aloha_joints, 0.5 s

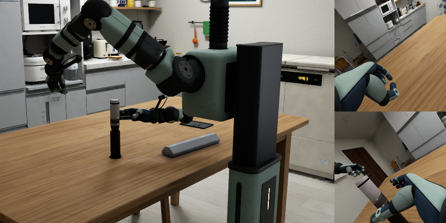R joints 64 37 64 113 -43 15 -35, 447 61 923, 1 100 0, 100 -1 -1, 81, tips 13 -11 103, 18 89 104, 3 90 105, -11 90 102. L joints 149 38 8 97 1 -25 -27, 561 266 1023, -7 -36 -93, -98 19 0, 2, tips 14 -29 90, 15 -50 91, 6 -37 62, -9 -34 55. Torso joints 703. Base. Camera -732 1245 1326, 61 -76 -23, -78 -63 1
[2.592, 0.669, 0.140, 1.688, 0.024, -0.437, -0.471, 0.03, 0.014, -0.029, 0.090, 0.015, -0.050, 0.091, 0.006, -0.037, 0.062, -0.009, -0.034, 0.055, 1.124, 0.640, 1.121, 1.965, -0.747, 0.267, -0.615, 1.00, 0.013, -0.011, 0.103, 0.018, 0.089, 0.104, 0.003, 0.090, 0.105, -0.011, 0.090, 0.102, 0.703, 0.000, 0.000, 0.000]

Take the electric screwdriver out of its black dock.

[2.601, 0.667, 0.140, 1.686, 0.027, -0.446, -0.468, 0.03, 0.014, -0.029, 0.090, 0.015, -0.050, 0.091, 0.006, -0.037, 0.062, -0.009, -0.034, 0.055, 1.099, 0.445, 1.178, 1.876, -0.732, 0.393, -0.626, 1.00, 0.013, -0.011, 0.104, 0.017, 0.088, 0.105, 0.003, 0.090, 0.105, -0.011, 0.090, 0.102, 0.698, 0.000, 0.000, 0.000]
